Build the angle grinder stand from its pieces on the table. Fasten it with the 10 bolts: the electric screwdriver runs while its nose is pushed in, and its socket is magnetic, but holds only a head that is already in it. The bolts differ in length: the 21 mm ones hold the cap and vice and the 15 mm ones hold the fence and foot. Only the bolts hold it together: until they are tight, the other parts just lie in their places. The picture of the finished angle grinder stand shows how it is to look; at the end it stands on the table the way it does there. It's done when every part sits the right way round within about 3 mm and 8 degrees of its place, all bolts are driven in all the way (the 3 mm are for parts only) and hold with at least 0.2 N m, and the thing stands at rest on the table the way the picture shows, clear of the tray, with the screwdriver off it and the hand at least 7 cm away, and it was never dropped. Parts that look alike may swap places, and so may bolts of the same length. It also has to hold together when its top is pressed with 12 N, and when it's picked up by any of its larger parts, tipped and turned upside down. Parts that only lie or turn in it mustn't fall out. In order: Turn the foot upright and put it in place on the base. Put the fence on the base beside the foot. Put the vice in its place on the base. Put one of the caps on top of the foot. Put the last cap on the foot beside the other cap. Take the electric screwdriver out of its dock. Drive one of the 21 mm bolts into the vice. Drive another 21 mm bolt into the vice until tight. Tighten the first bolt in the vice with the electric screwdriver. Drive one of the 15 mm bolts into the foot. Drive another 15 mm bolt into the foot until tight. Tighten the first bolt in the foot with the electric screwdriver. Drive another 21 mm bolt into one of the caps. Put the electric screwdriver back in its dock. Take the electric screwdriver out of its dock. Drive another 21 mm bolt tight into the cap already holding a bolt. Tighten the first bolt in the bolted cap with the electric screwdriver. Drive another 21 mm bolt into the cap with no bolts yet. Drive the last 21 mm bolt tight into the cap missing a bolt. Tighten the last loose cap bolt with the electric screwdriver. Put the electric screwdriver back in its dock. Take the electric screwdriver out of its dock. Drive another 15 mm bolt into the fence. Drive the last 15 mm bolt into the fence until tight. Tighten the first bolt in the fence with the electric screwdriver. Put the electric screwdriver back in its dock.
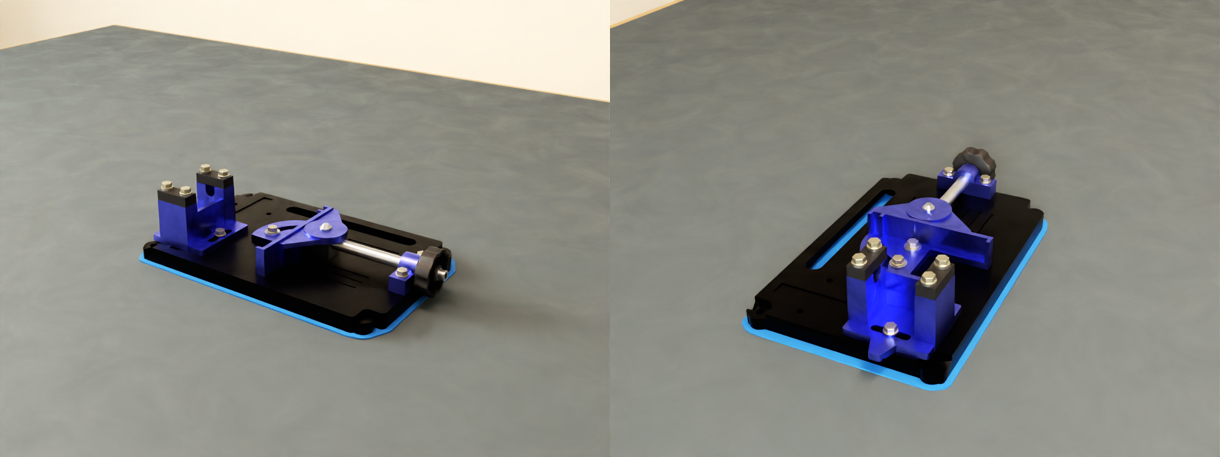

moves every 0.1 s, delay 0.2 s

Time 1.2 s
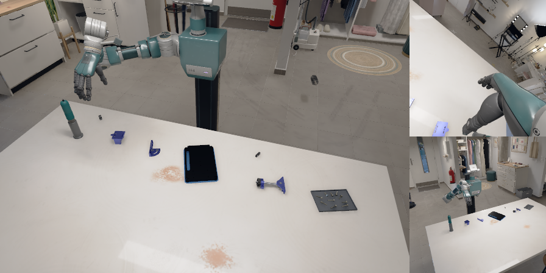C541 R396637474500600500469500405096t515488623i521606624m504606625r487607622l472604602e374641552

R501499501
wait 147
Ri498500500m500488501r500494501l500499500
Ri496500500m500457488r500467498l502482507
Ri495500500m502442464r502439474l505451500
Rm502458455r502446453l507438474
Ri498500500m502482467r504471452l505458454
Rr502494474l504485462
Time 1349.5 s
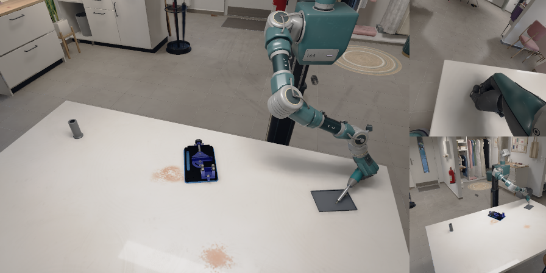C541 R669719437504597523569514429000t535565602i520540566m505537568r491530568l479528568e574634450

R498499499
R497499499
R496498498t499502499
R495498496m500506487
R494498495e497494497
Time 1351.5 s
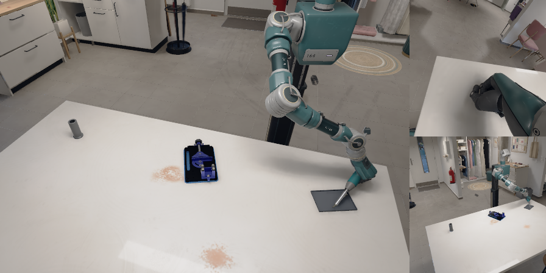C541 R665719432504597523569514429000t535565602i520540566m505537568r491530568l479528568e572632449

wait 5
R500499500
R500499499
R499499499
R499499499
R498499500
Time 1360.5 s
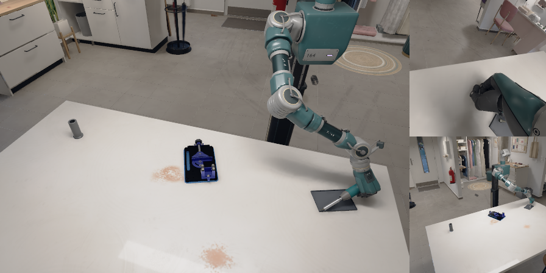C541 R661719413511597520541514410000t535566601i520540566m505537568r491530568l480528568e574634450

Rr498513480l498511479
hold
Rt499502500
hold
hold
hold
Rt499502498
hold
Rl499511478
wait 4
Ri499506489
hold
hold
hold
R499499501
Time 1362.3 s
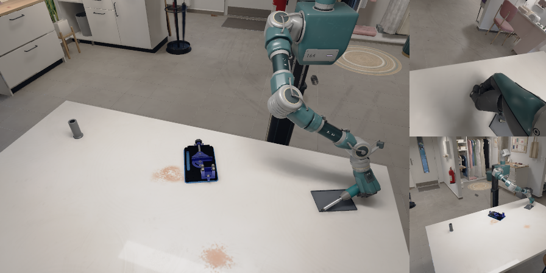C541 R661719414511597520541514410000t535565602i520540566m505537568r491530568l480528568e574634450

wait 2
R499501500
R498501503504498502500
R496500506511496505500
R494498508516494506500
R494497508517494507500
R496498504509497503500
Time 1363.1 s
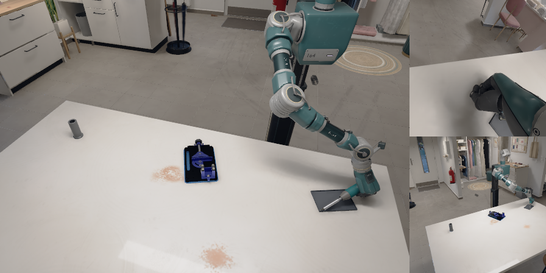C541 R660720416504595532544527414000t535565602i520540566m505537568r491530568l480528568e577632449

R499499498496501497500e496497499
R501500493486505493500
R502500491483506492500
R503501490482507492500m500506487
R503499490482507492500
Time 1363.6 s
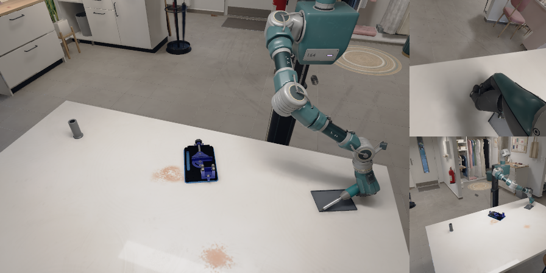C541 R661719415507596525542520411000t535565602i520540566m505537568r491529568l480528568e576631448

R503498491482506491500
R502498492482506491500t498502498
R502498492481506491500
R502497492481507491500l498511479e494526517
R501496491482507492500t499502499
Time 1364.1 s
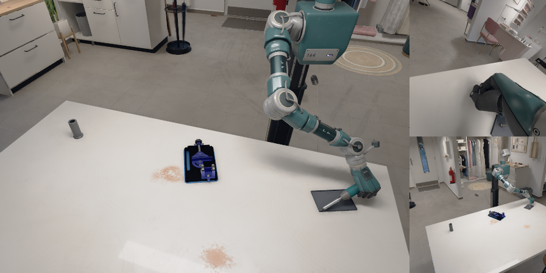C541 R663719409521597494531487406000t534565601i520540566m506537568r491529568l480528568e571642455

R501496491482506492500
R501495491482506491500i500506489
R500494491481506491500
R500493491481506491500
R499493492481506492500e510515514
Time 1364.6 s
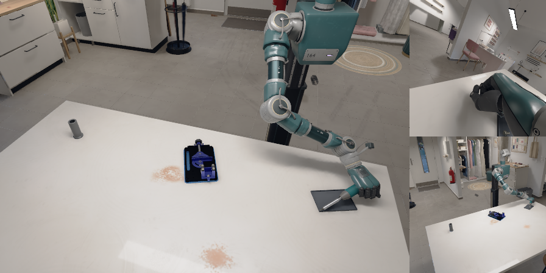C541 R664716403531587461516455412000t534565601i520540566m506537568r491529568l480528568e571653463

R499494494487504494500
R499497498497500498500r498513481
R498498501504498501500m499506486
R499498502506496502500t500502499
R501497503504497502500
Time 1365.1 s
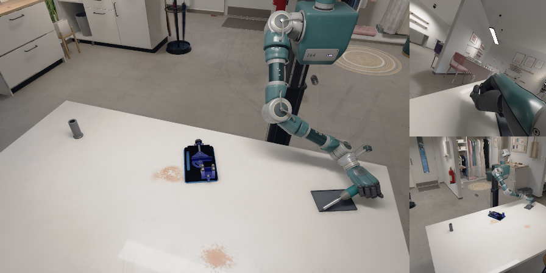C541 R664714401533579448508442419000t534565601i520541566m506537568r491529568l480528568e573657467

R503495504502498501500l499511479
R505492506
R504489508
R504489510
R502491509500499501500t499502500
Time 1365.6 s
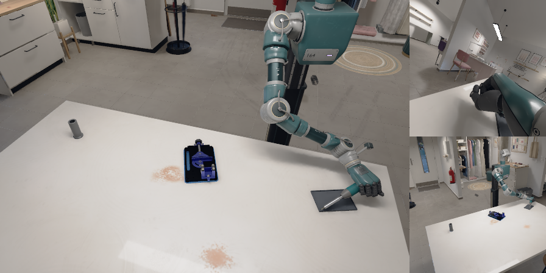C541 R666712403534581452510446417000t535565602i520541566m506537568r491529568l480528568e572656466

R502493508l498511479
R502495506
Rm498506486
Rt499502498
R501499502
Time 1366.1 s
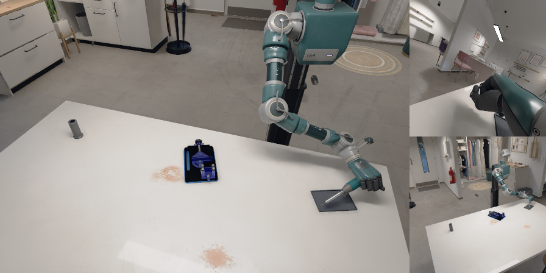C541 R666709406534581452511446417000t535565603i520541566m506537568r491529568l480528568e570656466

hold
R501499502501500502500t499502498
hold
R501498500500500501500
hold
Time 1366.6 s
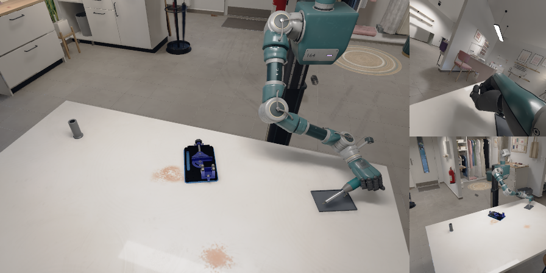C541 R667709406534581452511446416000t535565602i520541566m505537568r491529568l480528568e570656466

R500499501
hold
hold
hold
hold
Ri500505488
hold
hold
Rt499502499
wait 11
Rm499506486
hold
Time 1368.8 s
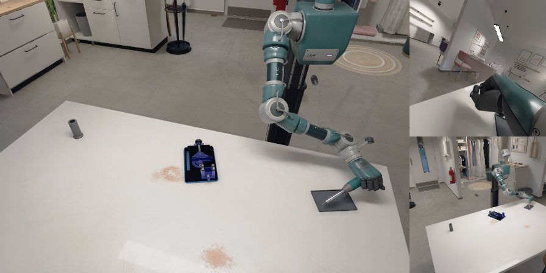C541 R667709406534581452511446417000t535565602i520540566m505537568r491529568l480528568e570656466

hold
hold
Rt499502500
hold
hold
Rt499502498
hold
hold
hold
hold
hold
hold
hold
hold
hold
hold
hold
Rt499502498
hold
hold
hold
hold
hold
Rt499502499r497513481
hold
hold
Rt499502500l498511479
Rr498513481
hold
hold
hold
Rt499502498
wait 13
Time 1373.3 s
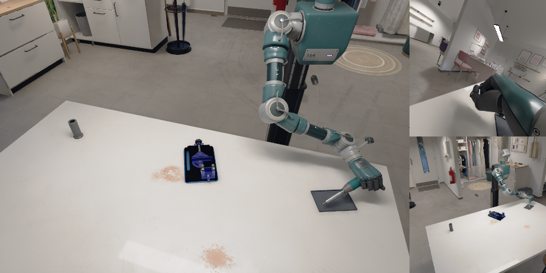C541 R667709406534581452511446417000t535565602i520540566m505537568r491529568l480528568e570656466

Rt500502498
hold
hold
hold
hold
Rt499502499l499511479
hold
hold
Rt499502500r498513481
hold
Rl498511479
hold
hold
Rt499502498
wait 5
R500495501e499496495
R501488501
R499481496501500500500
R497477488501500499500
R491470479502500496500e486484488
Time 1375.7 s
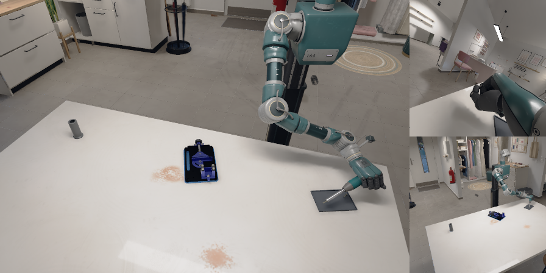C541 R667705406535581452511446416000t535565602i520540566m505537568r491529568l480528568e569654465

R484463475503500494500
R475458476504500492500e468476487
R469459481505500492500
R464460487504500491500e458477496
R461463493504499491500
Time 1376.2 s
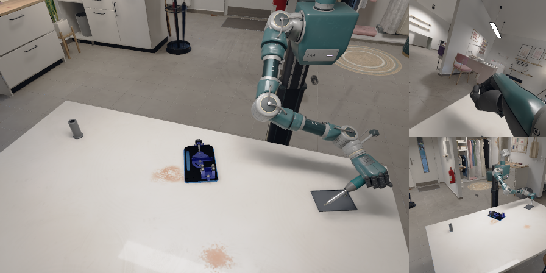C541 R657688394544579457504450413000t535565602i520540565m505537568r491529568l480528568e556645459

R457466497504499491500e453478507
R455469500504500492500
R454472503504500492500e454479515
R453474505505500492500
R452475507505500492500r499513481e455478524
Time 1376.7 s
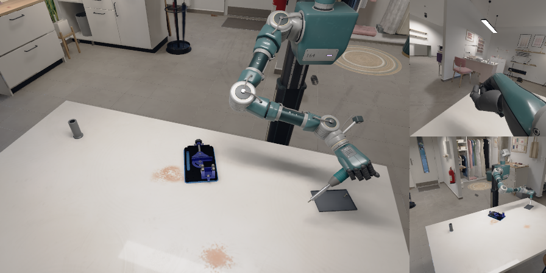C541 R636671393557573462497456410000t535565602i520540565m505537568r491529568l480528568e533635464

R451475508504500492500e457477528
R451477510504500492500e459476530
R451478511504500492500
R452480513504499492500e464476535
R452481514504499492500r498513482
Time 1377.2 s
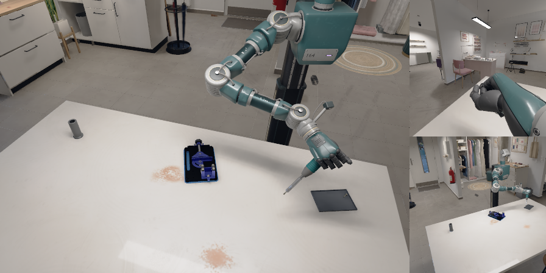C541 R611659397568565467490464407000t535565602i521541565m505537568r492529568l480528568e511625479

R451483514504500493500
R451484515504500493500
R451486516504500493500
R452487518504499492500
R454489518503499493500r497513481
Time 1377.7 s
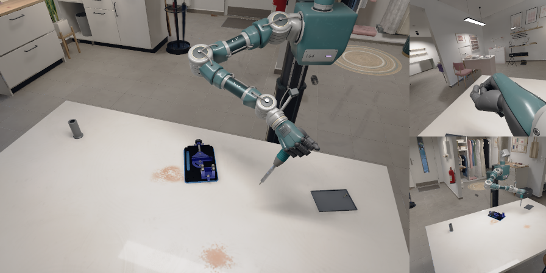C541 R588651403577557471486472405000t535565602i521541565m505537568r492530568l480528568e499616495

R456491517503500493500
R458493516503500494500i499504488
R458495518504500494500
R459495520503500494500
R457495522503500493500
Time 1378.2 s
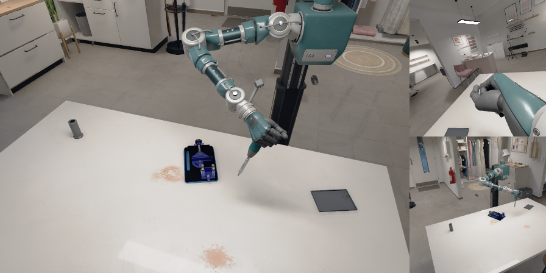C541 R563646412585547475483481403000t535565602i520540565m505537568r491529568l480528568e492605518

R454493523503500493500e499458514
R451494525504500492500
R451497527504499492500
R454502530504499492500e503473505
R456504531504500492500
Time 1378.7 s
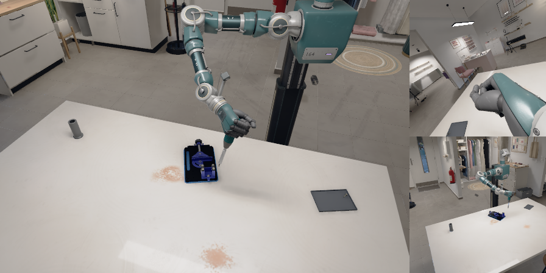C541 R540644424591536478480489403000t535565602i520540565m505537568r491529568l480528568e492587526

R458509533504500492500r498513481
R460513534504499491500
R467517535505499492500
R475520534504499492500i499505489
R485521527503499495500
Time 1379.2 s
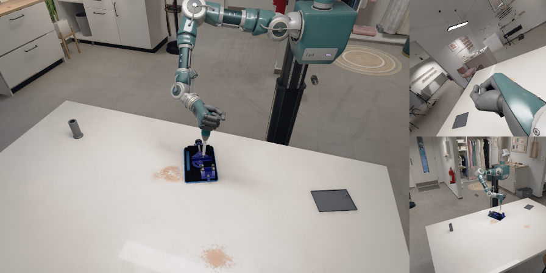C541 R518648440595523480480499402000t535565602i520541565m505537568r491529568l480528568e492580527

R493523518502499497500
R498522509m500505487
R501520504501500500500
R501516501
R502513501
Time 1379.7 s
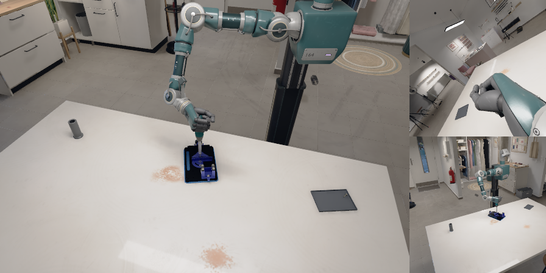C541 R514659448597517481480503402000t535565602i520541565m505537568r491529568l480528568e492587525

R502508501
hold
hold
R501499502r499513482
hold
hold
